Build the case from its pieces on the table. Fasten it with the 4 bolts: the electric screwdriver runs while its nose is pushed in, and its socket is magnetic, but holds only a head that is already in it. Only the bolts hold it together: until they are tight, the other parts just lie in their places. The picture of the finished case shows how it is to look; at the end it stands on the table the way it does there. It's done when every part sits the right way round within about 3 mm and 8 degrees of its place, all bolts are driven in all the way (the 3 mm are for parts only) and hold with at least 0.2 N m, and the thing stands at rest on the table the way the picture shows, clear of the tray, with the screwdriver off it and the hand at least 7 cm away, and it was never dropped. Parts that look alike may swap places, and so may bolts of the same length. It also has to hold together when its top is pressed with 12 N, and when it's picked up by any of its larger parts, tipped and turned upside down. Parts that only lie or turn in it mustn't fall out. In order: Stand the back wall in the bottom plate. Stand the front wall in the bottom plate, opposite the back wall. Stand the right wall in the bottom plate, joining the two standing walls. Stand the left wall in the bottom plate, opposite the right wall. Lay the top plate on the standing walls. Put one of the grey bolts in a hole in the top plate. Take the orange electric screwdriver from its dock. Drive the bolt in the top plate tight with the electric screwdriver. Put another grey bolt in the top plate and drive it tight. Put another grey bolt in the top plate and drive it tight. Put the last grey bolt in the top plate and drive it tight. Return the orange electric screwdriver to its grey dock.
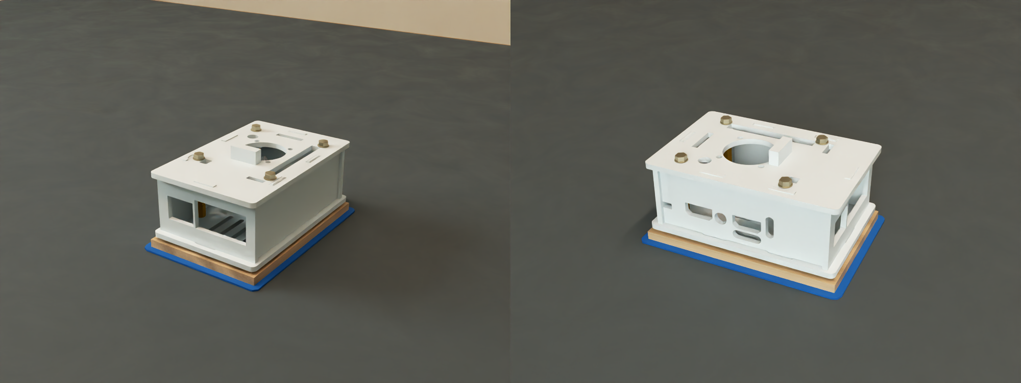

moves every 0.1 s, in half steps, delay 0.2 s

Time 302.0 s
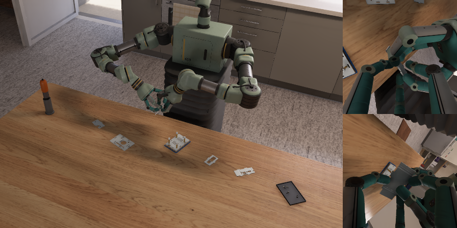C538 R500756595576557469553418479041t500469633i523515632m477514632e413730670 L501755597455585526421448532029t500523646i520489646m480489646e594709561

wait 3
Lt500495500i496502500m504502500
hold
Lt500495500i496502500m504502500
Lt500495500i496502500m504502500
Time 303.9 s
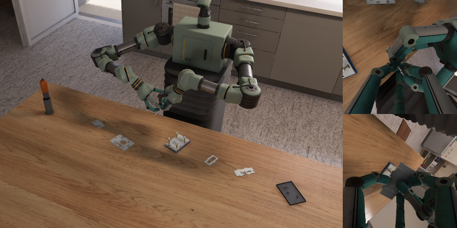C538 R500756596576557469553418479041t500469633i523515632m477514632e413730670 L501755597455585526421448532004t500510647i507495647m490494647e594709561

Li484512488m515510489
Rt500506497i499496499m500497499 Lm514510490
Rt500502499i500498500m500499500
Rt500499500i501500500m499500500
Rt500498502i502501500m498501500 Li484511488m516510489
Rt500496505i503502500m497502500
Rt500496506i504502503m496502502
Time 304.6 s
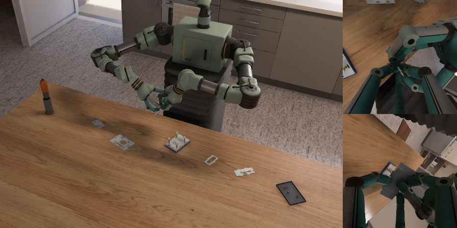C538 R500756595576557469553418479041t500469633i523515632m477515632e413730670 L501755597455585526421448532000t500509646i505495645m493495645e594709561

Rt500494507i508504509m490505509
Rt500496504i509504510m492504509
Rt500498501i510504509m494502506
Ri509503506
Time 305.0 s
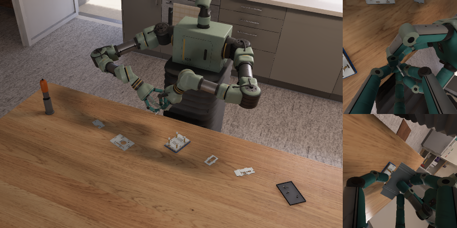C538 R500756595576557469553418479056t500463641i529518637m470519637e413730670 L501755597455585526421448532000t500509646i505495645m493495645e595709561

Ri508503504
Rt500498501
Rt500499500i507503502
R499492506i507503501
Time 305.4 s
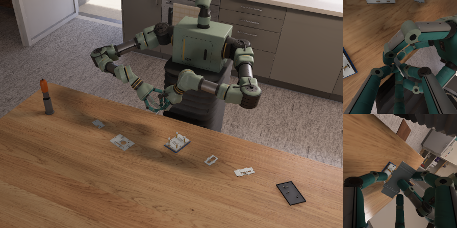C538 R499756595576557469553418479061t500462641i533519642m466520641e413730670 L501755597455585526421448532000t500508646i505495645m494494645e595709561

R490486510
R475474517i506502500
R462466519498500501500i500500499
R459464518i495498498
